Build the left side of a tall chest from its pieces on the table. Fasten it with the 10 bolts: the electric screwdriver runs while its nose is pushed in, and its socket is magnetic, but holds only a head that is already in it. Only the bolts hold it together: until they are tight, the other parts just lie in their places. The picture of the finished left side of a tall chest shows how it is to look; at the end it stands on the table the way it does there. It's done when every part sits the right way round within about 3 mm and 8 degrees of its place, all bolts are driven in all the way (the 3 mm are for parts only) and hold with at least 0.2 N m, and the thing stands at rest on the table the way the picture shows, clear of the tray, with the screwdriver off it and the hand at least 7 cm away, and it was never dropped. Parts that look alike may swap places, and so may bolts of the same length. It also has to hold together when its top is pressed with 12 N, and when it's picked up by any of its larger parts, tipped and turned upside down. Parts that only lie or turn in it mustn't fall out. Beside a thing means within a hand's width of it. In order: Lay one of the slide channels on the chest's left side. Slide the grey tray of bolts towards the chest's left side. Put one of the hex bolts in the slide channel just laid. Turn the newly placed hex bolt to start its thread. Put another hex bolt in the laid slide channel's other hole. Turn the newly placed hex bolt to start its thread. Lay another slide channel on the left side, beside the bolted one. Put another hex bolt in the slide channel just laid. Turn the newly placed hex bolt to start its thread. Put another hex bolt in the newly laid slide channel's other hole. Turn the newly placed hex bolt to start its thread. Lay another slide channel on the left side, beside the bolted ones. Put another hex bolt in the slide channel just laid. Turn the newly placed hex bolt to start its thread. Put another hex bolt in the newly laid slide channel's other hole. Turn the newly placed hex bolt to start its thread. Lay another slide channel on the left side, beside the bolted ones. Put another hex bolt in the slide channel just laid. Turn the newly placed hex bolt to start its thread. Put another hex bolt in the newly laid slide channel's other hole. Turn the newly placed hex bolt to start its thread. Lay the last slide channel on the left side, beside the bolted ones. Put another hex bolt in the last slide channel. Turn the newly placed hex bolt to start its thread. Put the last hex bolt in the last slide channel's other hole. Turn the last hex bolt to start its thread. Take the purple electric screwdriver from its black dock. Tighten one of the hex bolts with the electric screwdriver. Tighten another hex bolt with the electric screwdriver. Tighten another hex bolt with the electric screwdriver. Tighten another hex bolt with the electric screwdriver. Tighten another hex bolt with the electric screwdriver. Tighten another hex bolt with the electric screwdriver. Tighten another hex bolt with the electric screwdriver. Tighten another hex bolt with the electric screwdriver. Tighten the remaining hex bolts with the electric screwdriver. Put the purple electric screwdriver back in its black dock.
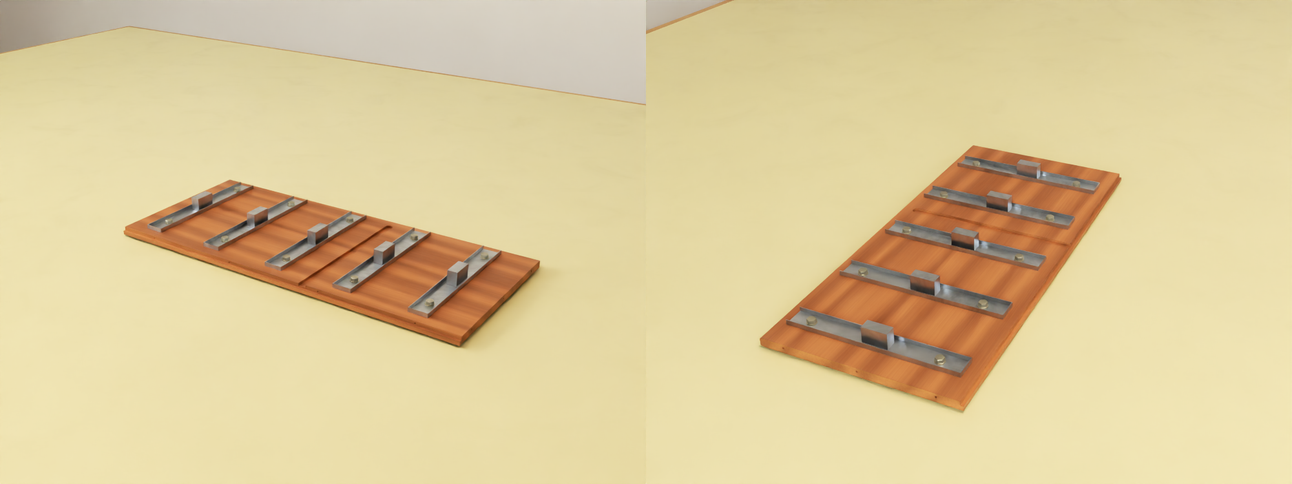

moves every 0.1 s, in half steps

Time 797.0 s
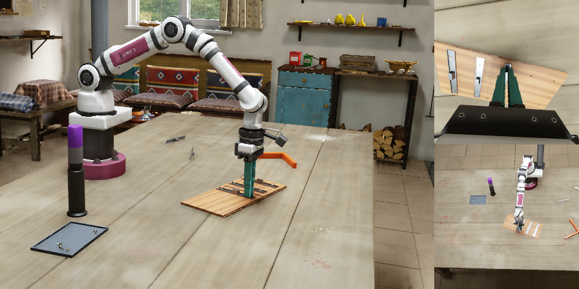C514 R524616574500600500453500412004

hold
hold
hold
hold
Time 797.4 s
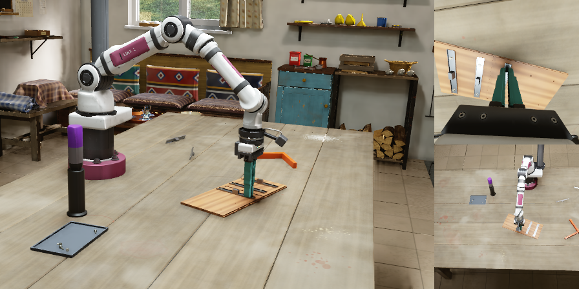C514 R524616574500600500453500412004

hold
hold
hold
hold
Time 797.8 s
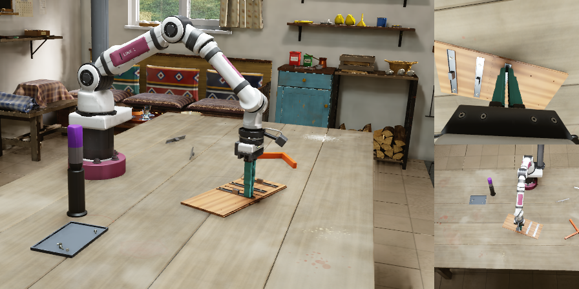C514 R524616574500600500453500412004

hold
hold
hold
hold
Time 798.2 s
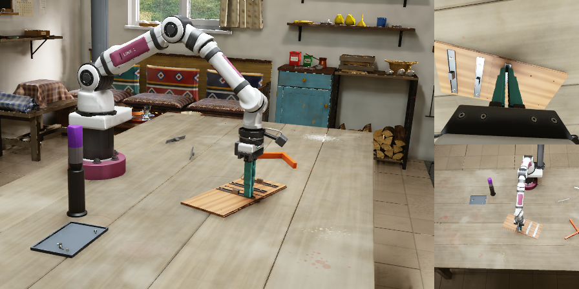C514 R524616574500600500453500412004

hold
hold
hold
hold
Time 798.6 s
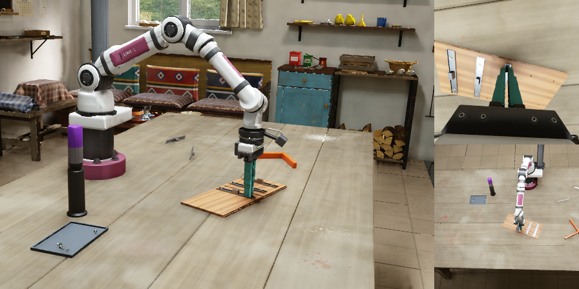C514 R524616574500600500453500412004

hold
hold
hold
hold
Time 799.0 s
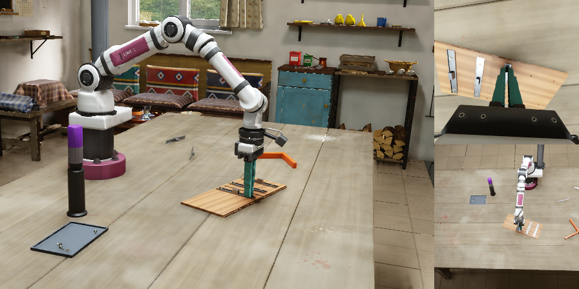C514 R524616574500600500453500412004

hold
hold
hold
hold
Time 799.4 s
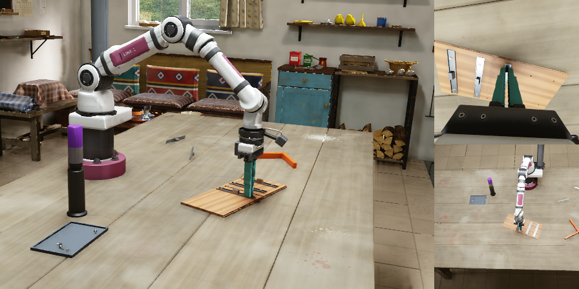C514 R524616574500600500453500412004

hold
hold
hold
hold
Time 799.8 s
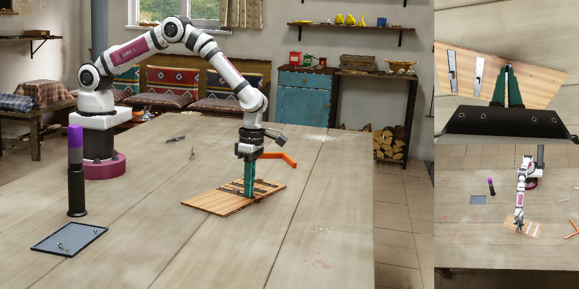C514 R524616574500600500453500412004

hold
hold
hold
hold
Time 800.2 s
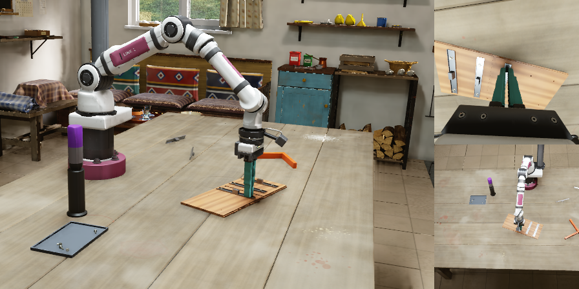C514 R524616574500600500453500412004

hold
hold
hold
hold
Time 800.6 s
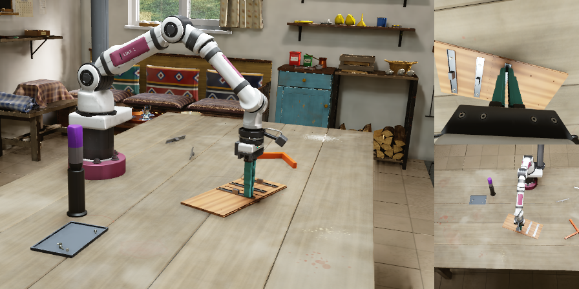C514 R524616574500600500453500412004

hold
hold
hold
hold
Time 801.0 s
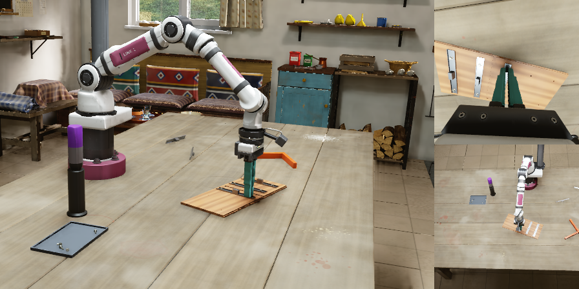C514 R524616574500600500453500412004

hold
hold
hold
hold
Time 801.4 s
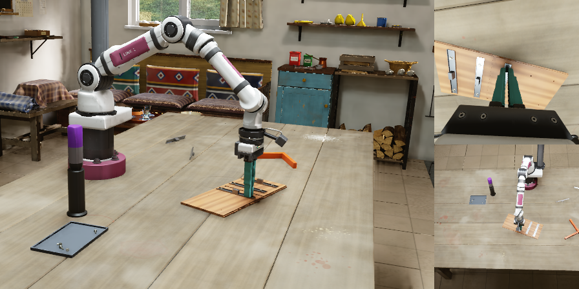C514 R524616574500600500453500412004

hold
hold
hold
hold
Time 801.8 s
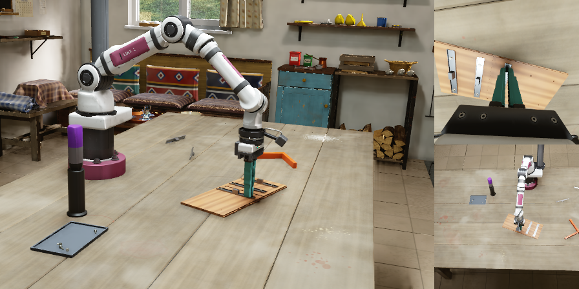C514 R524616574500600500453500412004

hold
hold
hold
hold
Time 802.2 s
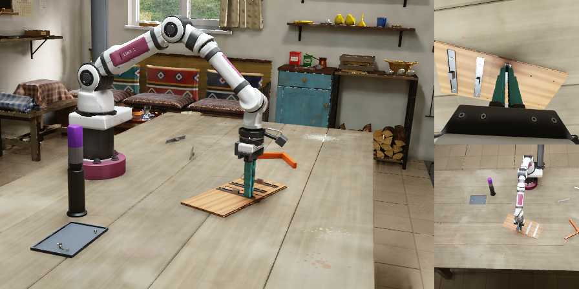C514 R524616574500600500453500412004

hold
hold
hold
hold
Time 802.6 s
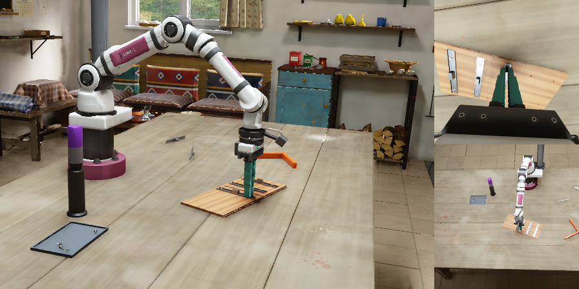C514 R524616574500600500453500412004

hold
hold
hold
hold
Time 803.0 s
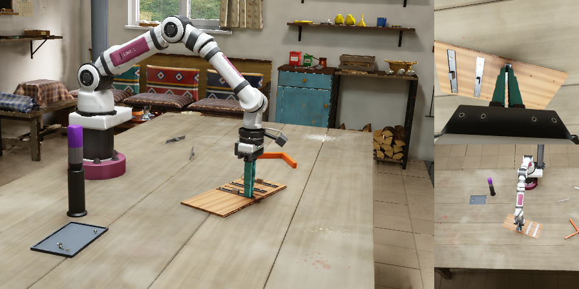C514 R524616574500600500453500412004

hold
hold
hold
hold
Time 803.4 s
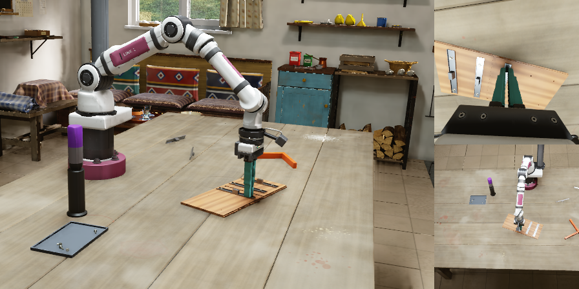C514 R524616574500600500453500412004

hold
hold
hold
hold
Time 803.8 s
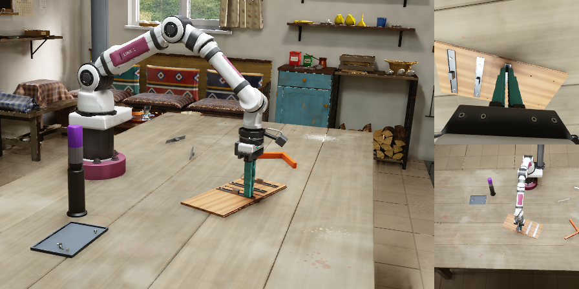C514 R524616574500600500453500412004

hold
hold
hold
hold
